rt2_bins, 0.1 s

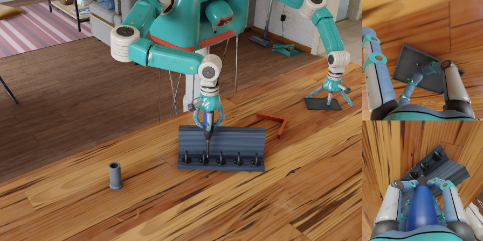R 450 -405 937, 0 1 -100, -75 66 1, 28, tips 0 -20 123, 20 0 122, 0 21 123, -21 0 122. L 533 291 781, 0 0 -100, 42 -91 0, 4, tips 0 9 111, 96 0 108, 0 -9 111, -96 0 109. Base. Camera 1240 -1269 1702, -62 57 -54, 68 73 0

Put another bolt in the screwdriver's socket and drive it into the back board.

0 127 127 127 128 128 128 228 128 128 128 128 128 128 128 128 128 128 128 128 128 128 128 128 128 128 246 128 128 128 128 128 128 128 128 128 128 128 128 128 128 128
